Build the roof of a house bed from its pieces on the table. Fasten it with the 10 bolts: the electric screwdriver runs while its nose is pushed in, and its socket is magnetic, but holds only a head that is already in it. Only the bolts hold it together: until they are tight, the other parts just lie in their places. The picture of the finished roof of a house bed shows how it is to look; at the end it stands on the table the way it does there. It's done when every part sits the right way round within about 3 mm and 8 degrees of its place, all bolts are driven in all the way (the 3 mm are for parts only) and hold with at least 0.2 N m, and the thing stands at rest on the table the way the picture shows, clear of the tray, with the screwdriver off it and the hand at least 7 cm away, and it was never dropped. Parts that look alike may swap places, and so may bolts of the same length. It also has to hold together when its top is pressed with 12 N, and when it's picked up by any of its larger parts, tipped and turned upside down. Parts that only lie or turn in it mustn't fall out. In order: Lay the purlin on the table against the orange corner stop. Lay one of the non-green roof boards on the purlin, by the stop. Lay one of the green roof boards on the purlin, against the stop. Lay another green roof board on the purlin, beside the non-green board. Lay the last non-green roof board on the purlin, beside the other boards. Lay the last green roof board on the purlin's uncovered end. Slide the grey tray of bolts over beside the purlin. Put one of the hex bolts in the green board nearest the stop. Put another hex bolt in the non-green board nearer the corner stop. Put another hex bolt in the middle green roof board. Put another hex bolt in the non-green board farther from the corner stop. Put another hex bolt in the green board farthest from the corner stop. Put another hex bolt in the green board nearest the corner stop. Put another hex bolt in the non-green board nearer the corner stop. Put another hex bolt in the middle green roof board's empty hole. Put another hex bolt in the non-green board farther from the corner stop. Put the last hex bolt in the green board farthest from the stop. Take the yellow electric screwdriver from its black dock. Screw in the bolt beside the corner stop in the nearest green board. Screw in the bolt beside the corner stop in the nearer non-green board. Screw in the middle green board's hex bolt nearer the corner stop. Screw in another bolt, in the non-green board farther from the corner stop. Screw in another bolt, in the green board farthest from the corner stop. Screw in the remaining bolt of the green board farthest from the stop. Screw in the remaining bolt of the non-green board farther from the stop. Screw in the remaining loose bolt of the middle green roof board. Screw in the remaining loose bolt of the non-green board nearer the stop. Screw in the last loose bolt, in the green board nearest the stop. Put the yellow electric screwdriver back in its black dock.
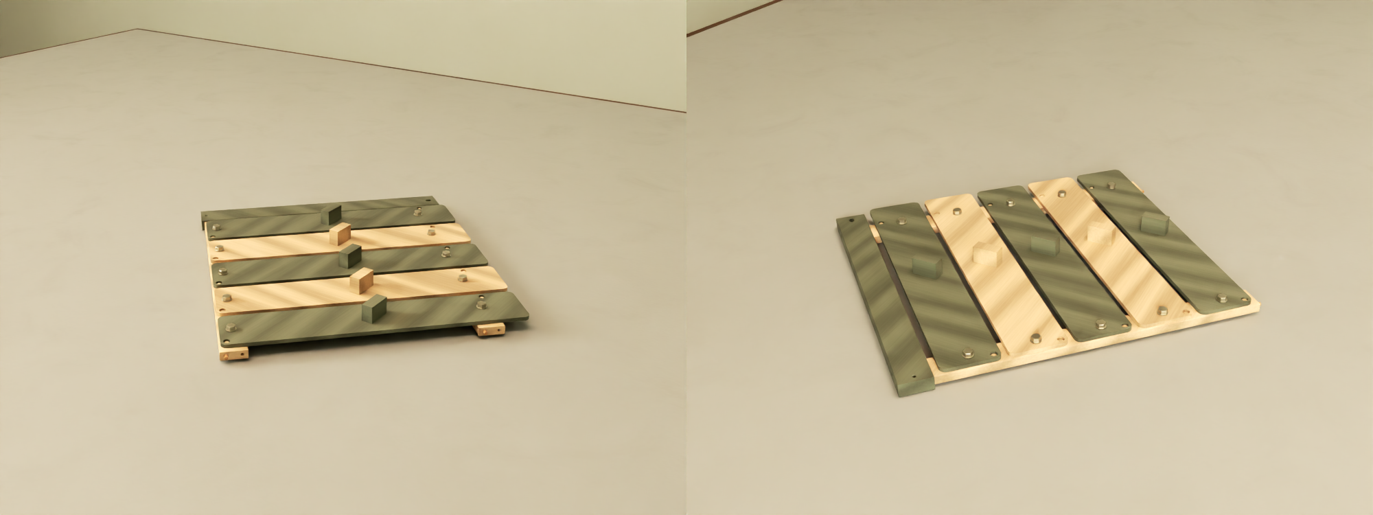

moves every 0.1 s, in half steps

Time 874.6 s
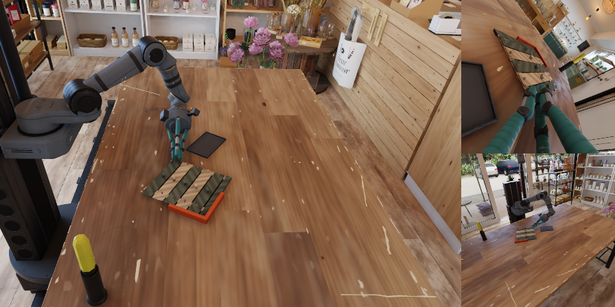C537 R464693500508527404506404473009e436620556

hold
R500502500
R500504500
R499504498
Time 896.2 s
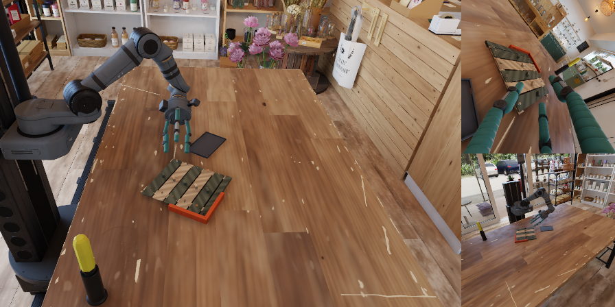C537 R464681497508527404506404473066e432611552

B500470502
B501460502
B502452502
B501446502
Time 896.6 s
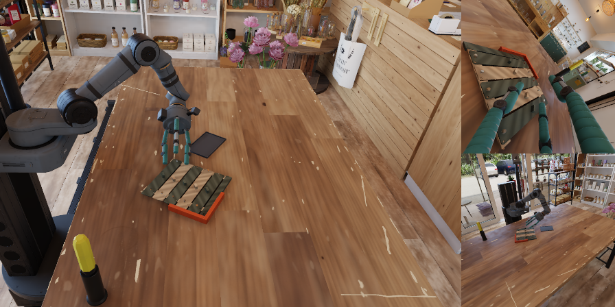C537 R466682479509527404506404473066e434611536

B501442503
B502437503
B501434503
B501433503
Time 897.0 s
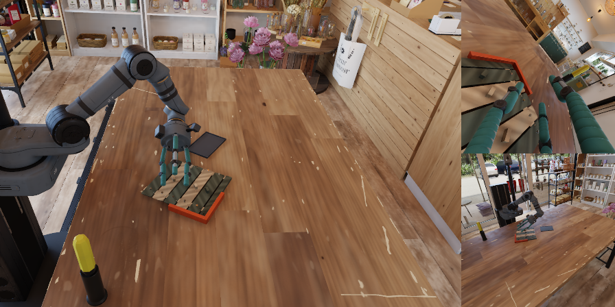C537 R468681452509527404507404473066e435611509

B501435503
B500437503
B500440503
B501445503
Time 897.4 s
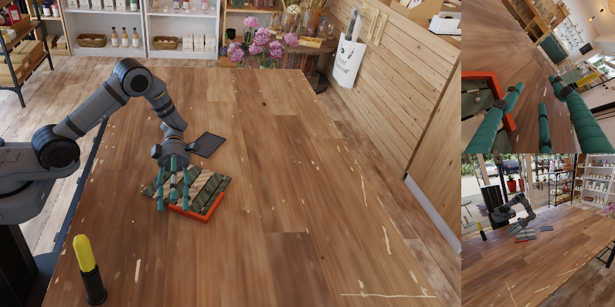C537 R470681425510527404507404473066e437611482

B501452502
B500459502
B500468502
B500478501
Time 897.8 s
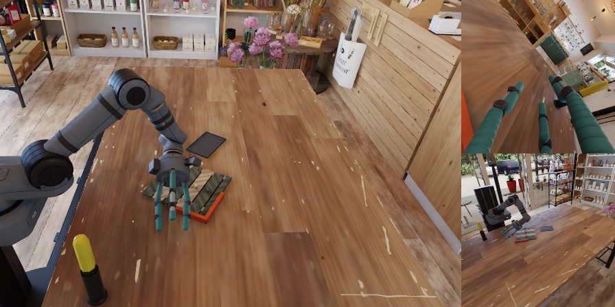C537 R472681409511527404507404473066e439611464

B500487500
hold
hold
hold
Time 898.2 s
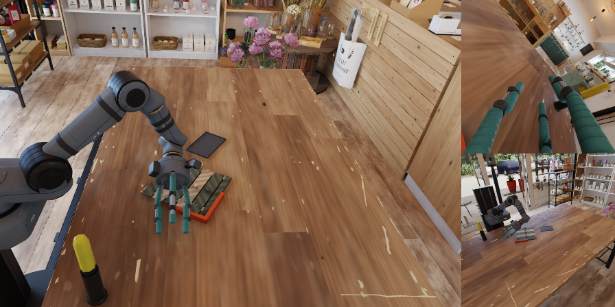C537 R472681408511527404507404473066e439611460

hold
hold
hold
hold
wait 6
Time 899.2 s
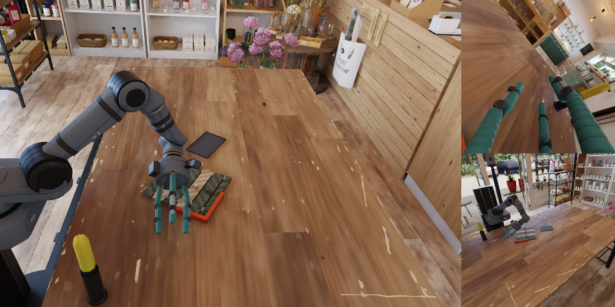C537 R472681408511527404507404473066e439611460

R495496496501504493500
R489492492503510485500
R481486486505520472500
R473480480506528460500
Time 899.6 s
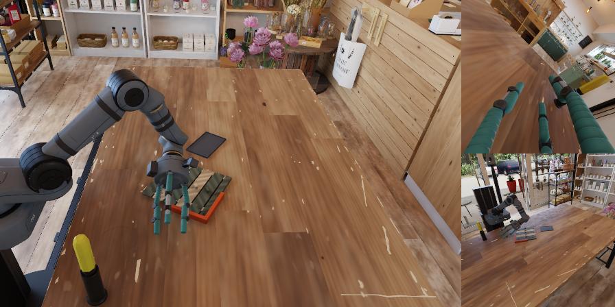C537 R470680406506528404493404471066e439609458

R469476476505532451500
R464474472503536448500
R464474472499536448500
R462474473496540447500
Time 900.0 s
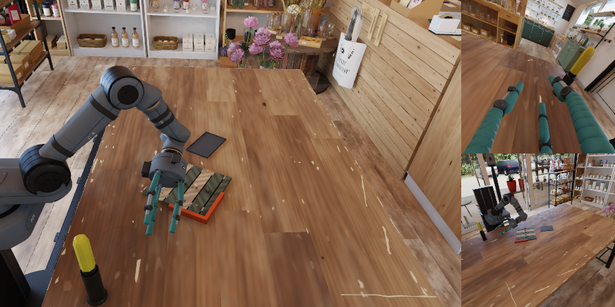C537 R462674400493531405450417477066e438604452

R465472474492540448500
R467472473490538448500
R464474472485538449500
R462474473482538451500
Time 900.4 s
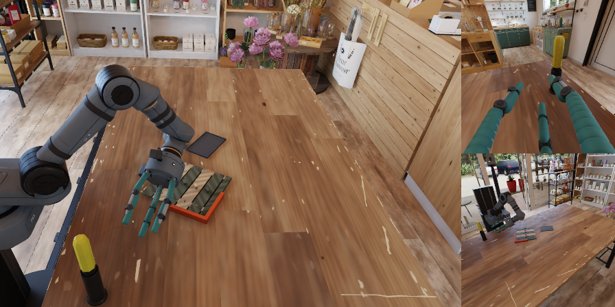C537 R454668394477530408417444502066e437601445

R465474474479538450500
R466474475478536451500
R469476476475532454500
R471478477476528461500
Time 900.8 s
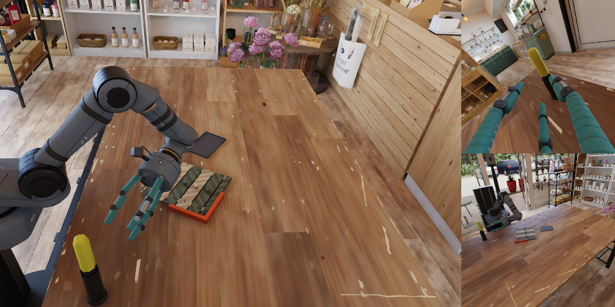C537 R447662389463527411407481533066e437599439

R477482483482522471500
R484486488488514482500
R494494494493506492500
R499498498
